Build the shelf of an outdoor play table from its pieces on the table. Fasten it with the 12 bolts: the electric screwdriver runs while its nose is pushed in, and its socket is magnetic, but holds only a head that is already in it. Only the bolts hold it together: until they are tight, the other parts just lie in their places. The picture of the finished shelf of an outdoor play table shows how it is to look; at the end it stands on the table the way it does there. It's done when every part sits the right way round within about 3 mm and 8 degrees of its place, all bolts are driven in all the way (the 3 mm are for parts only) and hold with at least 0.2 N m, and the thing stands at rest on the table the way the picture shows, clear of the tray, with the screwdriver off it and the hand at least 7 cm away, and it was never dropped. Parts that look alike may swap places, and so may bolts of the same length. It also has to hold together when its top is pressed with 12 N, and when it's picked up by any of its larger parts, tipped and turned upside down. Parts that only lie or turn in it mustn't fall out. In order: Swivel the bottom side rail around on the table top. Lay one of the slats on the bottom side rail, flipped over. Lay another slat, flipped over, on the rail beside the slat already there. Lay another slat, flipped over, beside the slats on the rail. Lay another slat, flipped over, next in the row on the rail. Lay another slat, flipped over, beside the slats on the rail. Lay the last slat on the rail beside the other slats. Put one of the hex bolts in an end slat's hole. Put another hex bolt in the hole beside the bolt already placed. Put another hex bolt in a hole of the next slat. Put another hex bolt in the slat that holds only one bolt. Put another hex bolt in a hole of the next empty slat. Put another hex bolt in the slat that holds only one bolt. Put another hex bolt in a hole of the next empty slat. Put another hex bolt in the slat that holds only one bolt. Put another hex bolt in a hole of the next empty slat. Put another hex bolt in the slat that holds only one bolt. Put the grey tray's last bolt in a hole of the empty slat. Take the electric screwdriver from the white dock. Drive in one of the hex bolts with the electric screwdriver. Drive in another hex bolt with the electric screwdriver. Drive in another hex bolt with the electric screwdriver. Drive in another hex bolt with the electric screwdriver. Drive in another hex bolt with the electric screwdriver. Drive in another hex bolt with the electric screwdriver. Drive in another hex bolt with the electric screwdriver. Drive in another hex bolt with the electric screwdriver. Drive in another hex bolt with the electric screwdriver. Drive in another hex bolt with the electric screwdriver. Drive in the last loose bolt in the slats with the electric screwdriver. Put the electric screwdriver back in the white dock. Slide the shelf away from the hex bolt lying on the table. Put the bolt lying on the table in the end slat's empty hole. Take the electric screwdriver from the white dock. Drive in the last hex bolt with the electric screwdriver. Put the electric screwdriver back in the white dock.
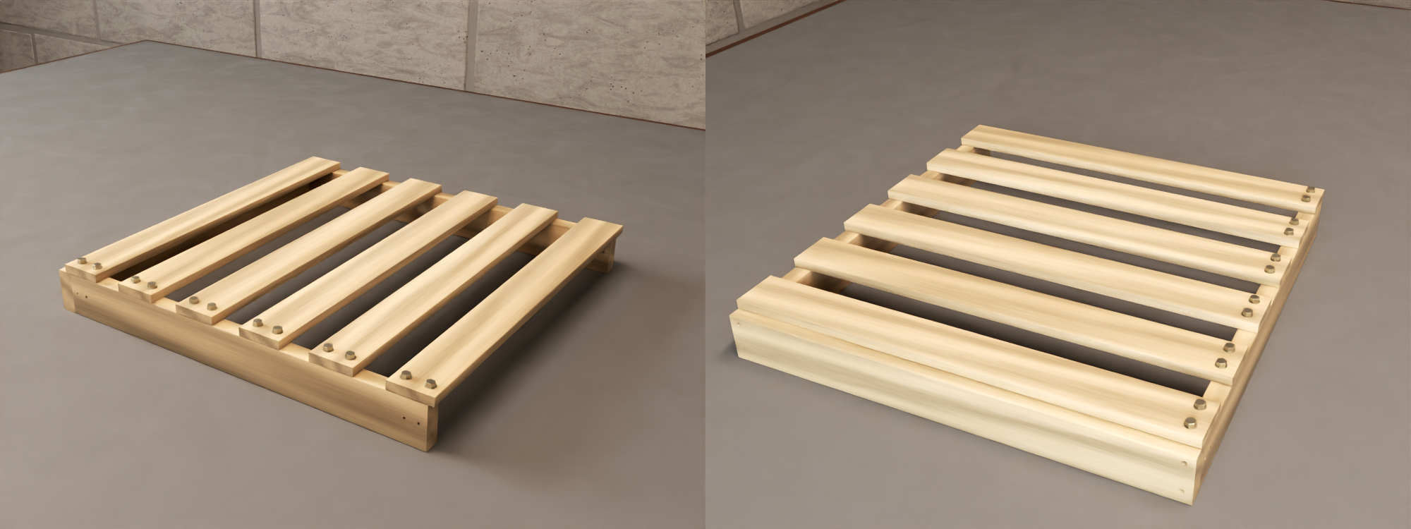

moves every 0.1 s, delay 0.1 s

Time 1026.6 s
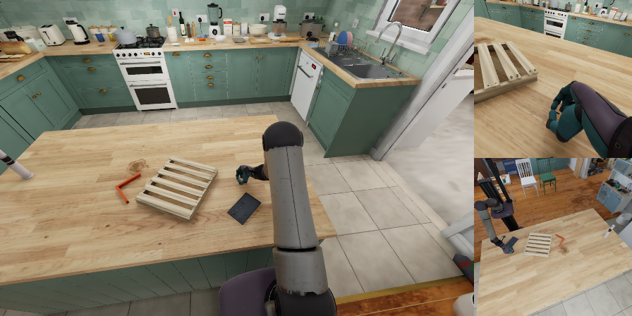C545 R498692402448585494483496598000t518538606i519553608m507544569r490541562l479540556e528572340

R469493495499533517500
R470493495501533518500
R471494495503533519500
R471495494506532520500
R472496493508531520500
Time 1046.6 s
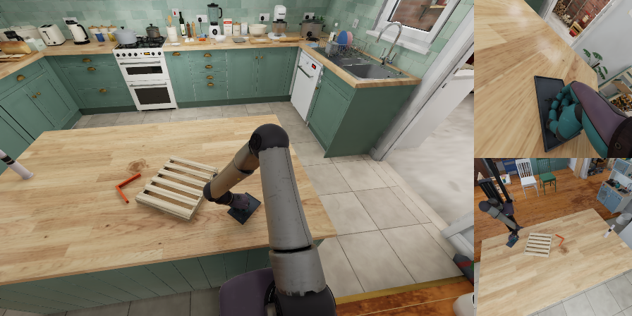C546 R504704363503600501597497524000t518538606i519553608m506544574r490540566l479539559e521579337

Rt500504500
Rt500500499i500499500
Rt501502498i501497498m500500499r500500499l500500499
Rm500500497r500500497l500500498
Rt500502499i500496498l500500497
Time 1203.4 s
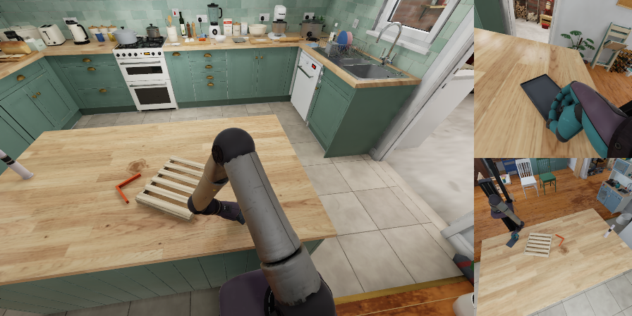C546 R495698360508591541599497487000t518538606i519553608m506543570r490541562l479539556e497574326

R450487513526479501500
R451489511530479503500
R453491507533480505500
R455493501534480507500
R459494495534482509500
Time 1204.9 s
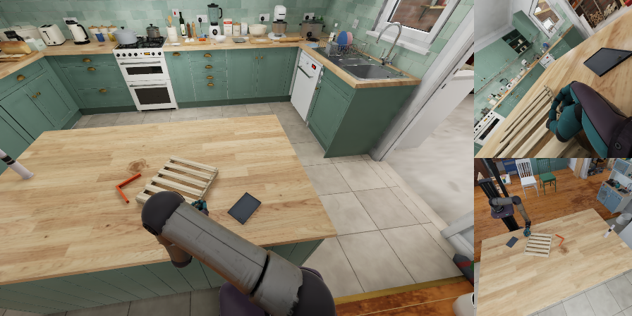C546 R451690363456512589589498545000t518538606i519553608m506543570r490541562l479539556e459600301

hold
hold
hold
hold
hold
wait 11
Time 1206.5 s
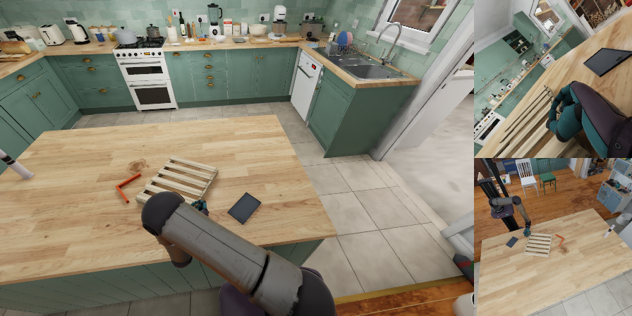C546 R451690363456512589589497545000t518538606i519553608m506543570r490541562l479539556e459600301

hold
R500500500
Ri501498498
R499500502
R498500502
R498501503i500498499
R498501502
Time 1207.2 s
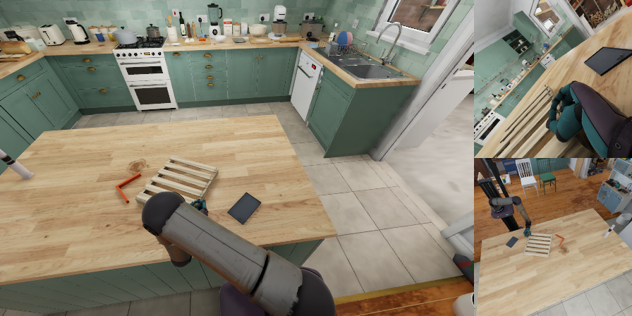C546 R450690364456512589589497545000t518538606i520553607m506543570r490541562l479539556e459601301

hold
hold
R501499500
hold
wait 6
R501498499
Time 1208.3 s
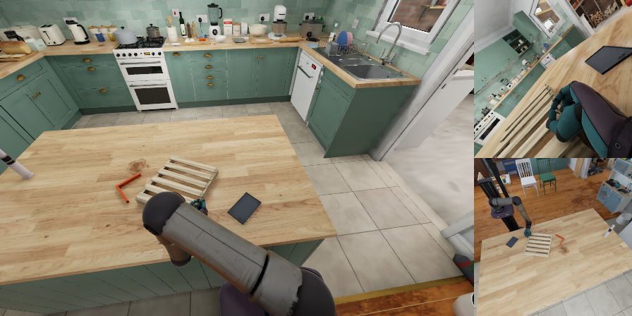C546 R450691365456512589589497545000t518538606i519552608m506543570r490541562l479539556e459601302

R502498498
R503497497e498498496
R504498496
R504498496
R504499496
hold
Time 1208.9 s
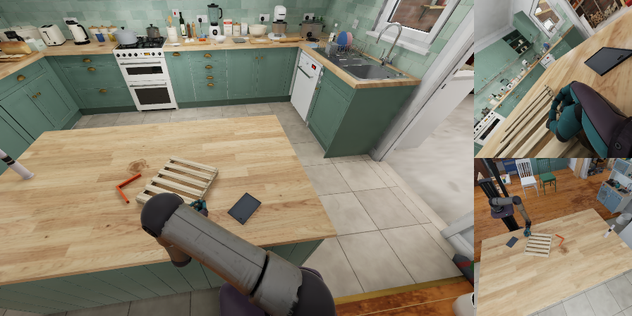C546 R450690364456512589589497545000t518538606i519552608m506543570r490541562l479539556e458601301

hold
R501499499
hold
hold
hold
Rt500501500i500499500
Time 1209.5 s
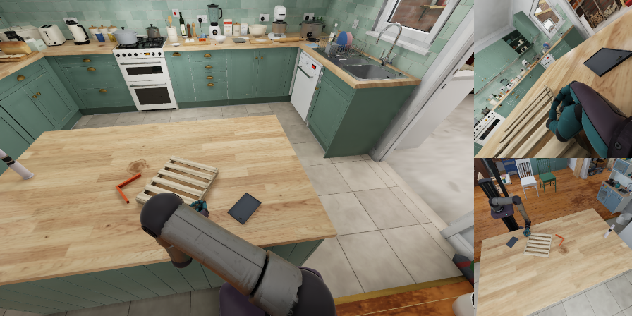C546 R451690363456512589589497545000t518538606i519551607m506543570r490541562l479539556e458601300

Rl500501500
hold
Rt499502499
hold
Rt500502499
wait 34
Rt500499500i500501500m500500501r500499501l501499501
Rt500497500i499505500m500500502r500500502l501499502
Rt500496500i499507500m500499503r500499503l500499503
Rm500500502r500500502l500500502
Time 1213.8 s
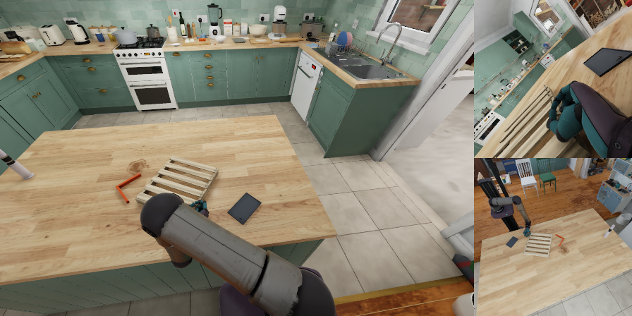C546 R451690363456512589589497545000t518537606i519556607m507543572r490541564l479539558e458601300

Rm500500502r500500502l500500502
Rr500500501l500500501
Rm500501502
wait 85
R501498499499500499500
R501497499497500498500
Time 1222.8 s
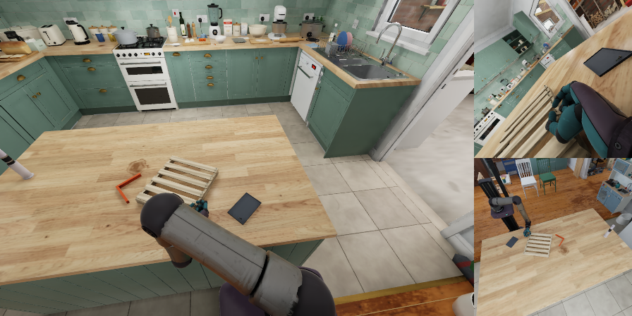C546 R451690363456513589589497545001t518535606i518559608m507544574r490541566l479539560e458601300

R501495499491501496500
R501494499485502493500
R501492498478503490500
R501492499473503487500
R500492499469503485500
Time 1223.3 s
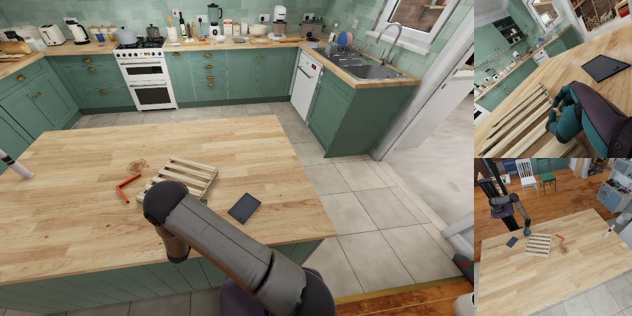C546 R451689363460534585590498543001t518535606i518559608m507544574r490541566l479539560e462591302

R500493499468503485500
R499494500467503485500
R499495500467503485500
R499496500467503485500
R500496500467504486500
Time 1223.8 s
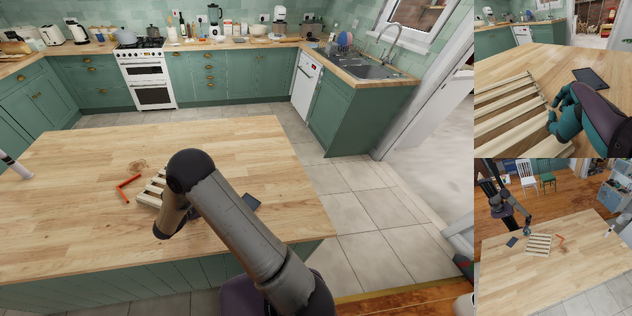C546 R451688362477578558592497540001t518535606i518559608m507544574r490541566l479539560e477574309

R500497500467504486500
R501499500467505487500
R501502499469504488500
R501504499474504491500
R501505499481503494500
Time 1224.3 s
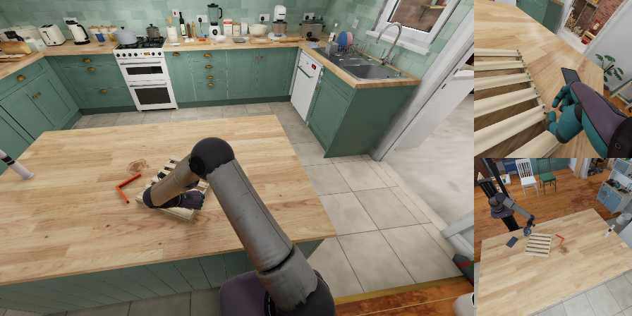C546 R452689360498599515594497534001t518535606i518559608m507544574r490541566l479539560e487576320

R501504499489503496500
R501503499
hold
hold
hold
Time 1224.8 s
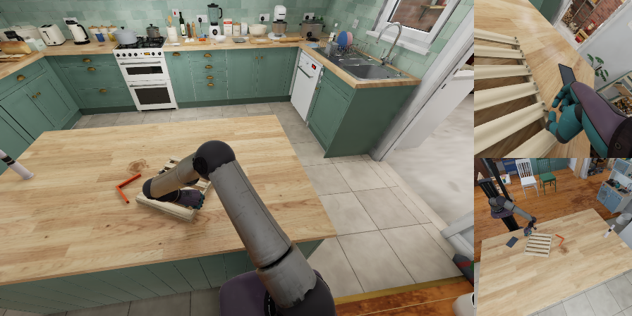C546 R452691360503600502595497532001t518535606i518559608m507544574r490541566l479539560e487581325

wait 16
R501501500500499500500
R500503501500498500500
R500506502500496500500
R500508502500496500500
R500508502500497500500
R501507501500498500500
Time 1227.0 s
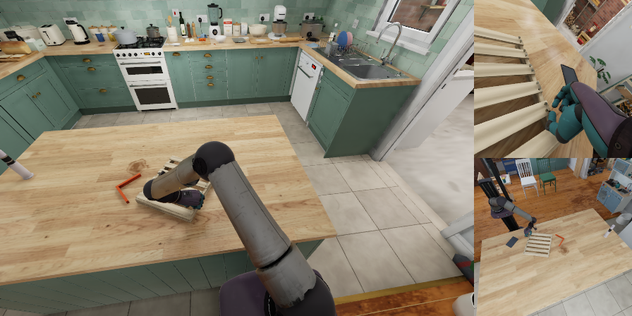C546 R452693361503600501593497536001t518535606i518559608m507544574r490541566l479539560e487583325

R501506500
R501504499
R501503499
hold
hold
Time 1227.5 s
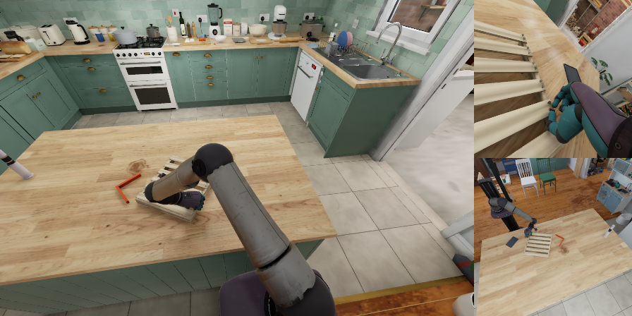C546 R452696361503600501593497537001t518535606i518559608m507544574r490541566l479539560e486585325

hold
hold
hold
hold
Rt500502501i500498501
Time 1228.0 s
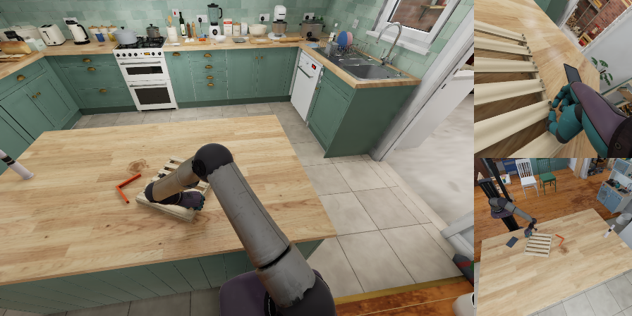C546 R452696361503600502593497537001t518535606i518559608m507544575r490540566l479539560e486585325

Rt500505500i501496500
Rt500504500i501495500
Rt500503500i501495500
Ri500496500
Rt500503500
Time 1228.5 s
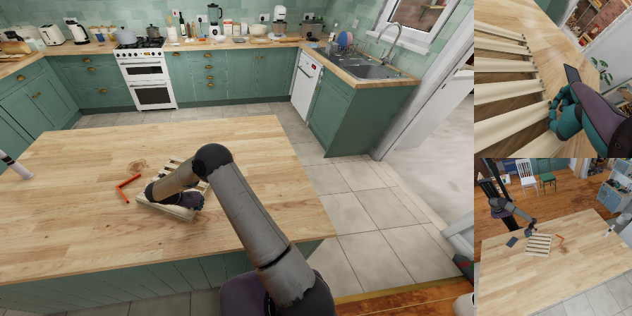C546 R452696361503600502593497537000t518539606i519553608m507544575r490540566l479539560e486585325

Rt500500499i500499499
Rt500501498i500498498m500500497r500500498l500500498
Rr500500497
Rt500502499i500497499m500500497r500500497l501500497
Rm500500497r500500497
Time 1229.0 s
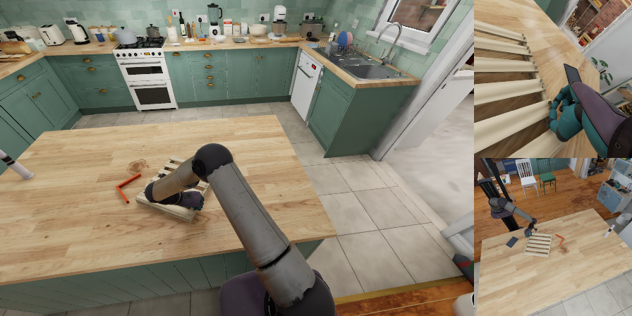C546 R452696361503600501593497537000t518539605i519552607m507544572r490541564l479539558e486585325

Rm500500497r500500497l500500498
Rm500500497r500501498l500501498
Rr500501498
hold
Rm500500499
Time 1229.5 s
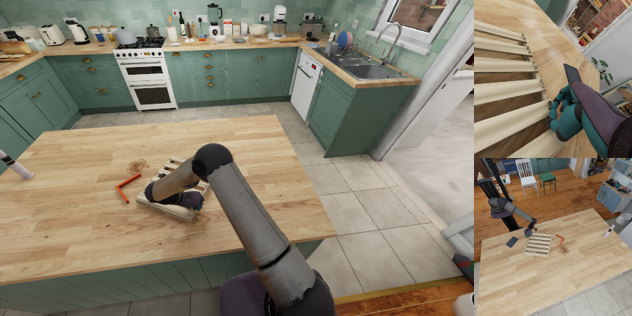C546 R452696361503600502593497537000t517540605i519551607m507544568r490541560l479540555e486585325

Rl500500499
R501498499
R501496499
R501493499
R501491499
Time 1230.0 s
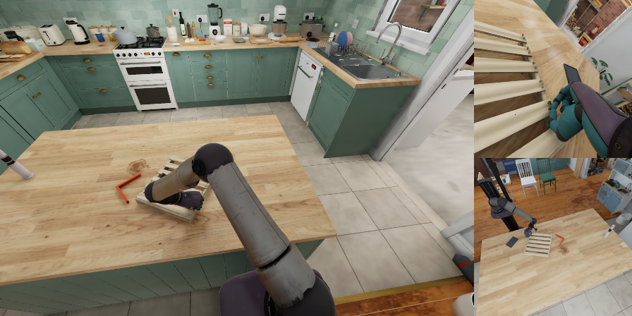C546 R452695361503600502593497537000t517540605i519551607m507544567r490542559l479540554e486584325

R501490499
R501492500
hold
hold
R501499499
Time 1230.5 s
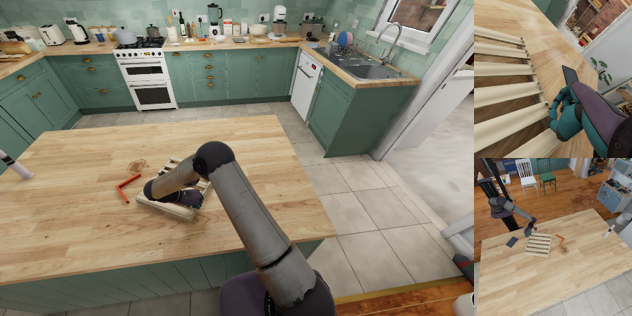C546 R452692361503600501593497537000t517540605i519551607m507544567r490542559l479540554e487582325

hold
hold
hold
Rt500499500i500502500m500500502r500499502l500500502
Rt500496500i499506500m500500506r500499505l500499504
Rt500495501i499508501r500499506l500499505
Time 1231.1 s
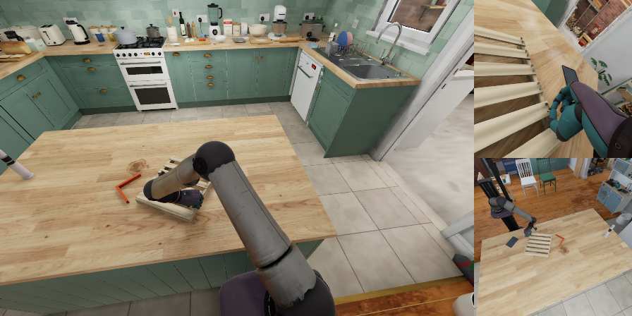C546 R452692361503600501593497537000t517540605i519551607m507544568r490541560l479540554e487582325

Rm500500505
hold
Ri500501500
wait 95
R501498499
R501496499500498500500
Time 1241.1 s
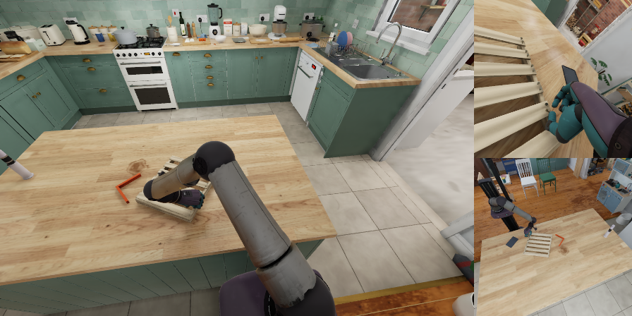C546 R452692361503600501593497537002t517535606i518559608m507544575r490540566l479539559e487582325

R502493498500497500500
R502493498500496500500
R503494497500495500500
R502496497500494500500
R502499497500494500500
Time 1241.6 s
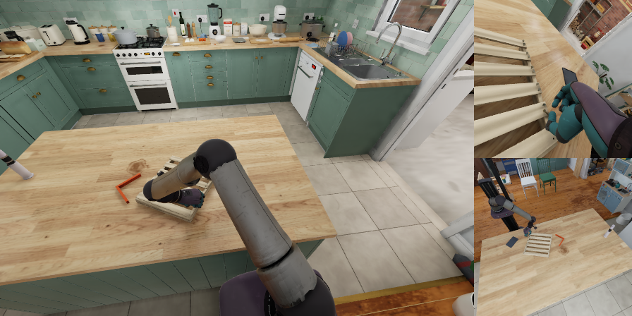C546 R452690360503600502590497543002t517535606i518559608m507544575r490540566l479539559e488579324

R502501498
R502502499
hold
hold
hold
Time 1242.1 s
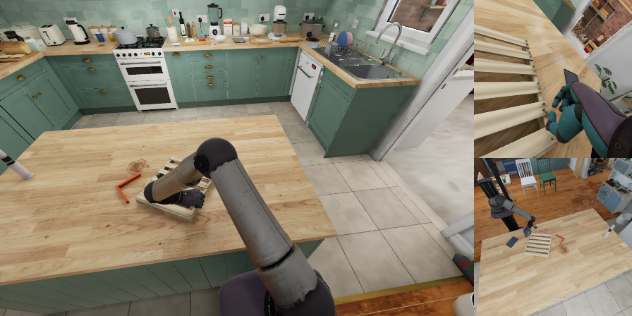C546 R453691360503600502589496546002t517535606i518559608m507544575r490540566l479539559e489579324

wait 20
R500500499500501501500
R500502500500503501500
R499504501500507500500
R499506502500510500500
R499508502500511500500
R499508502500509500500
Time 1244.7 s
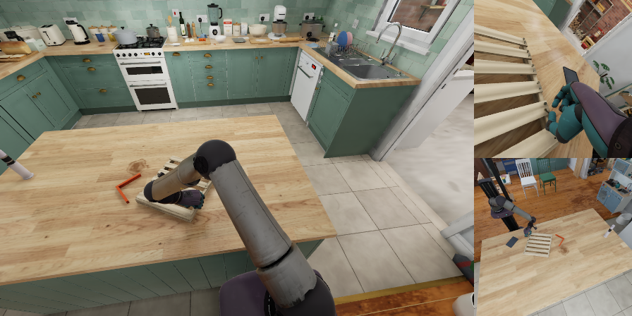C546 R452693360503600501593497538002t517535606i518559608m507544575r490540566l479539559e487583325

R500507501500506500500
R500506500
hold
R501502499
hold
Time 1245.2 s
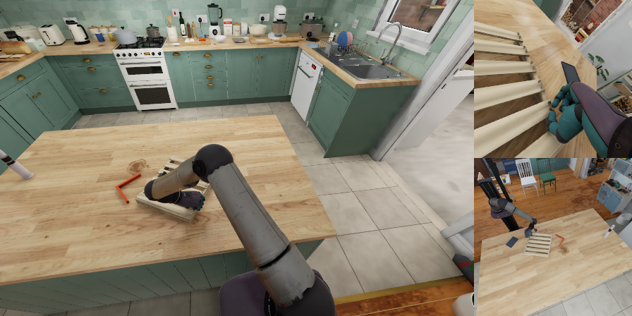C546 R452696361503600501595497531002t517535606i518559608m507544575r490540566l479539559e486586326

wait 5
Rt500505500i500495500
hold
hold
Ri500495500
Rt500502500
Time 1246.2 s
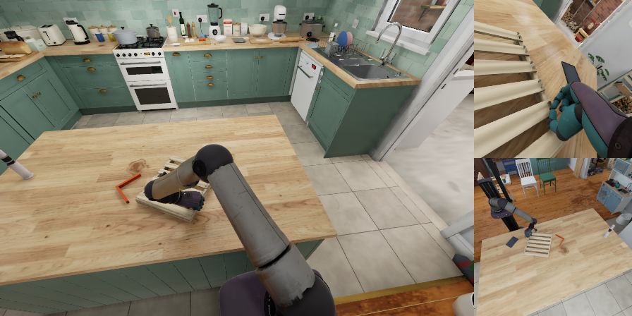C546 R452696361503600501595497531000t517539606i519555608m507544575r490540566l479539559e486586326

Rt500500501i500499500
Rt500501499i500499499m500500499r500500499
Rt500503498i500497498m500500497r500500497l500500498
hold
Rm500500497r500500497l500500497
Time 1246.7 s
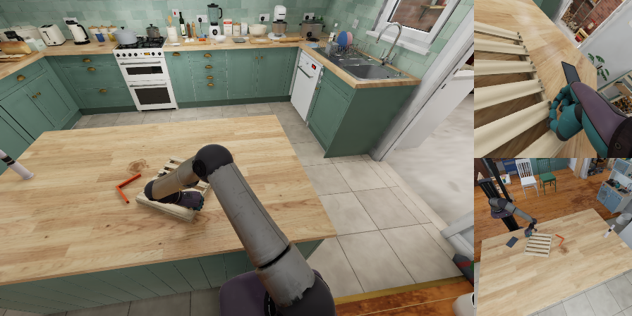C546 R452696361503600501595497531000t517540606i519553607m507544573r490540564l479539558e486586326

R501499500t500501499m500500497r500500497
R501497500m500500497r500501498l500501498
R501495500i500498499m500500497r500501498
R501492499t500502499l500501499
R501490499l500501499
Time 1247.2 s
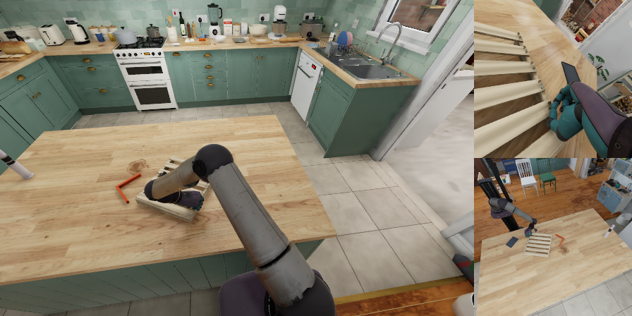C546 R452695361503600501595497531000t517540605i519551607m507544568r490541560l479540555e487585326

R501490499e499494496
hold
Rt501502499
hold
hold
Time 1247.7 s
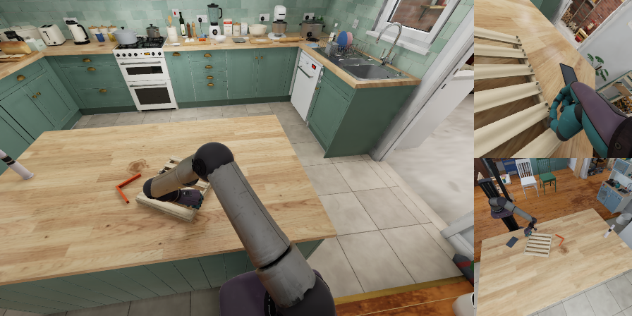C546 R452692361503600501595497531000t517540606i519551607m507544567r490541560l479541554e487583325

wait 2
R502499499
R503498500
R507496502
R517495505501499500500
R528495508500498500500
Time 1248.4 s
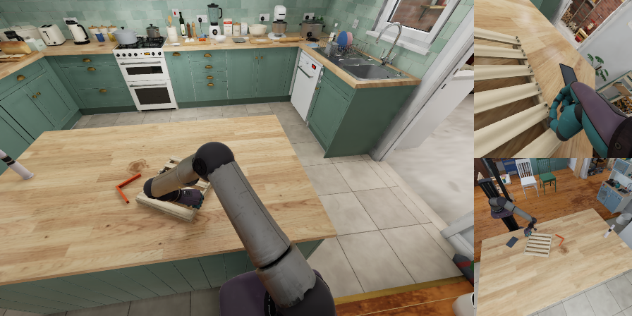C546 R453692361503600501595497531000t517540606i519551607m507544567r490541560l479541554e488582325

R541498514500497500500
R549501520500497500500
R554504526500497500500
R554505530500496500500
R553506533500496500500
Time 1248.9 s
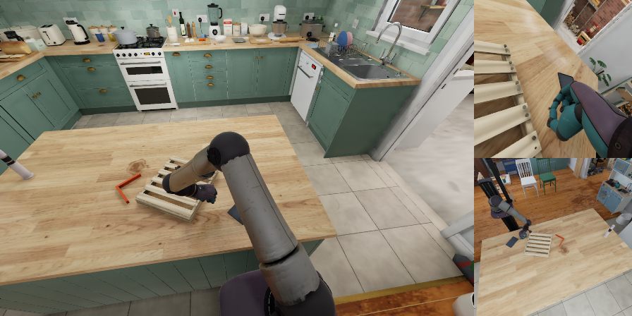C546 R472692370503600501593497535000t517540606i519551607m507544567r490541560l479541554e500576329

R553508534500496500500
R553508534500496500500e524500510
R553509534501496500500
R552509534501496500500
R550510533501496500500
